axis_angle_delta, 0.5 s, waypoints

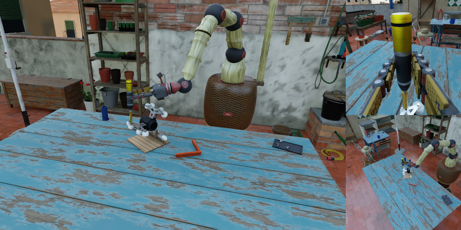R 642 -493 278, 35 -91 -20, -93 -36 1, 30. Base. Camera 1643 -17 664, -89 -23 -41, -25 97 2

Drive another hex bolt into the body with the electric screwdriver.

position: -0.1 0.0 -0.9; rotation: 0.96 0.13 -0.24 0.1; gripper: 0.0
base: 0.0 0.0 0.0
